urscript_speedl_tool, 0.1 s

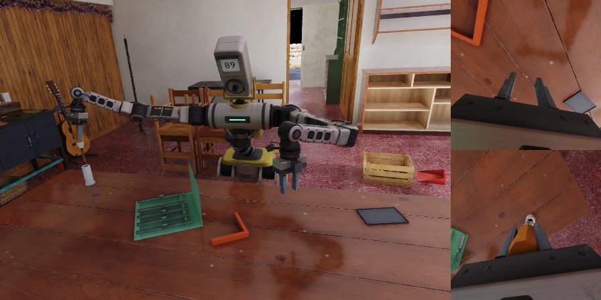R -737 402 1296, -15 96 -22, -80 1 60, 33. L 192 507 880, 1 100 0, 88 -1 48, 40. Base. Camera 1417, -2 37 93, 100 6 0

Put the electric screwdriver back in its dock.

speedl(in_tool([-0.001, 0.008, -0.001, -0.06, 0.01, 0.08]), a=5) # right
rq_move(203) # right
speedl(in_tool([0.000, 0.000, 0.000, 0.00, 0.00, 0.00]), a=5) # left
rq_move(162) # left
set_base([0.000, 0.000, 0.00])
